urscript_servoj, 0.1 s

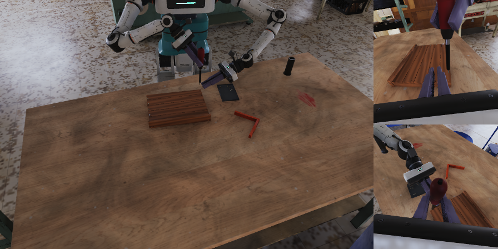R joints 55 29 -61 126 -128 74 -156, 421 56 967, 36 61 -70, 86 -50 0, 29. L joints 59 58 -93 102 -25 24 -99, 452 73 848, 23 -89 -40, -97 -25 0, 9. Torso joints 355. Base. Camera 1592 -123 1693, -71 6 -70, 9 100 0
servoj([0.9657, 0.4980, -1.0595, 2.1984, -2.2380, 1.2907, -2.7250]) # right
rq_move(197) # right
servoj([1.0234, 1.0185, -1.6264, 1.7739, -0.4437, 0.4216, -1.7331]) # left
rq_move(237) # left
set_torso([0.355])
set_base([0.000, 0.000, 0.0000])

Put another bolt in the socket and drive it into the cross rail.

servoj([0.9309, 0.5022, -1.0896, 2.1902, -2.2850, 1.2561, -2.7287]) # right
rq_move(253) # right
servoj([1.1869, 0.9261, -1.8113, 1.7573, -0.5730, 0.3257, -1.5393]) # left
rq_move(243) # left
set_base([0.000, 0.000, 0.0004])
